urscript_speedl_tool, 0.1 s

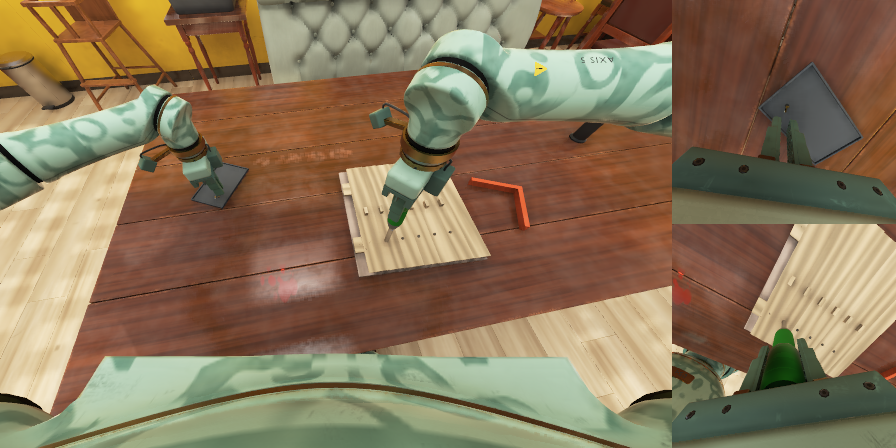R 119 337 233, 1 100 -1, 61 0 79, 37. L -309 461 375, 0 100 0, -35 0 94, 10. Base. Head 0 60. Camera 498, 0 87 50, 100 0 0

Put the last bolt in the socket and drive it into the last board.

speedl(in_tool([0.000, 0.000, 0.000, 0.00, 0.00, 0.00]), a=5) # right
rq_move(208) # right
speedl(in_tool([0.000, 0.000, 0.000, 0.00, 0.00, 0.00]), a=5) # left
rq_move(232) # left
set_base([0.000, 0.000, 0.00])
set_head([0.00, 0.00])
